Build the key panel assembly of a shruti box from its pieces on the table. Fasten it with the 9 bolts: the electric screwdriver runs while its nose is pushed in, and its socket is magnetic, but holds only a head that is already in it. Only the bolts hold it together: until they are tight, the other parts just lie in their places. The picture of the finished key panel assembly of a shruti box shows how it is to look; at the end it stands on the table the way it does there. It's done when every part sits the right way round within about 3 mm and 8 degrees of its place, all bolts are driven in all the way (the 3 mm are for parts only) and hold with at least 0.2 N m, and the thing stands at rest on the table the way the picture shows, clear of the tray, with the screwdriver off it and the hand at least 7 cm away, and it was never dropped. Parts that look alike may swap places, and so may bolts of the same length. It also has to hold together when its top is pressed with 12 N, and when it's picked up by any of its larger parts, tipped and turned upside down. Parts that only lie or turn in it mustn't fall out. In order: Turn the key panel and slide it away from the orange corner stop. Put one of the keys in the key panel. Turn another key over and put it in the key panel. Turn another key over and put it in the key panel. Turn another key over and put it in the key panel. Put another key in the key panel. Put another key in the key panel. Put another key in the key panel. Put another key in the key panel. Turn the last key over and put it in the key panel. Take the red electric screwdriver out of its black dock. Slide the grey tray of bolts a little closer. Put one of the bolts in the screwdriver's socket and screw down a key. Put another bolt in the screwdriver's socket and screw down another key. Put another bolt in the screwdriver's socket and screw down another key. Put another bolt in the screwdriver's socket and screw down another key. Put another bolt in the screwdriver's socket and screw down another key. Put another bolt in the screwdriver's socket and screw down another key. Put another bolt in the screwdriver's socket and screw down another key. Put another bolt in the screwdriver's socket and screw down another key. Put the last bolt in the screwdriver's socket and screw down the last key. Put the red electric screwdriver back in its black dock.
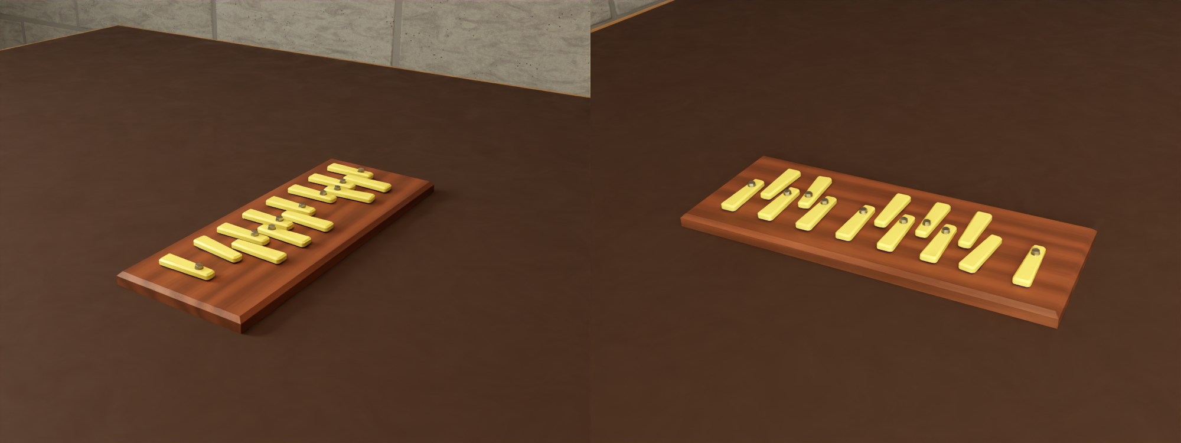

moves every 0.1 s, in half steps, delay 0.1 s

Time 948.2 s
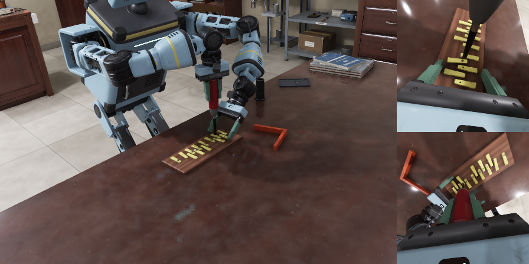C528 R503633558499600500408499460033e430593540 L506674564447564444427500568090e546600659

R508456508e507460509 L535464530507498494494
R508456508 L549468540511496489500
R506454507e505458511 L561472554518496483491
R504458507 L571476561523496479500
R504464507 L577480566525494478494e500436531
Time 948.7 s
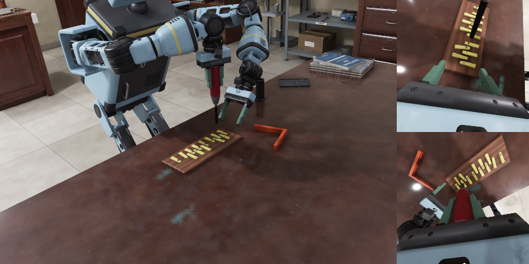C528 R505621560499600500408499460033e432584543 L518665575456575450425501566079e548585666

R504480505 L578488572529494477500e506462542
R505482503e502480506 L581484573529494477495e506472544
R502490501 L581486573529492477500e506480544
L580484571527490478495e506490544
L579482567526482482500e509500545
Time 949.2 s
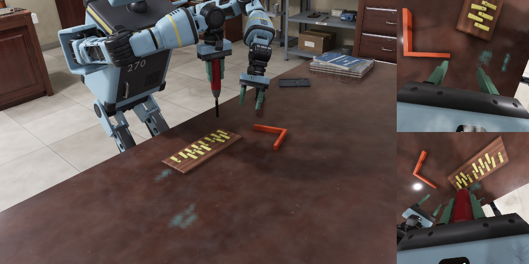C528 R506617561499600500408499460033e433579545 L540661594476592469421500561063e549573677

L576484564523472485496e510510549
L569480553516456489500e508514552
Re500500500 L558486550513440494496e509524554
L556480544508430498500e506524552
Re498494501 L556484543506426498496
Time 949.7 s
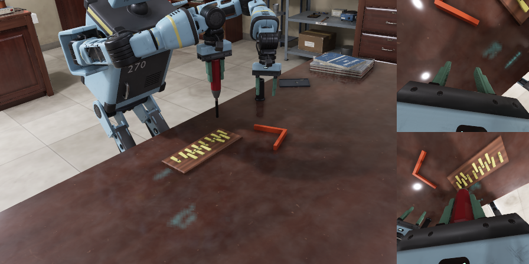C528 R506617561499600500408499460033e433579545 L559656610495598480403500525055e552576691

L554488545506424500500e500500535
L556484543502424499497e500510537
L553492549504424501500
L551486548504424501496
L549484549502424501500
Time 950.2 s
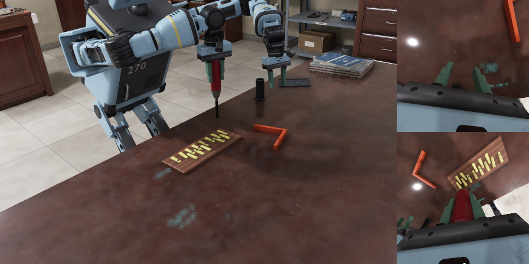C528 R506617561499600500408499460033e433580544 L574652622507599485411500455044e552579702

L544496552503424503496
L538502556503424503500
L533506559503424503497
L529510558503426503500e499520527
L529512560503424503496
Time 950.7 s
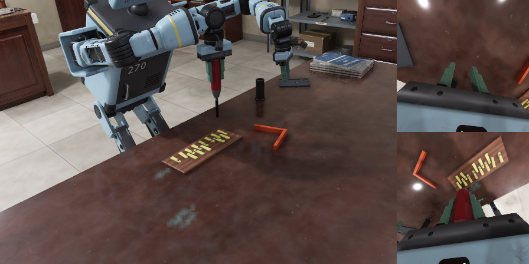C528 R506617561499600500408499460033e433579545 L585652637511599495463499407037e551579709

L527516561501422504500
L526516557499426504496
L527516559499426504500
L527516561499424504496
L528516563499422504500
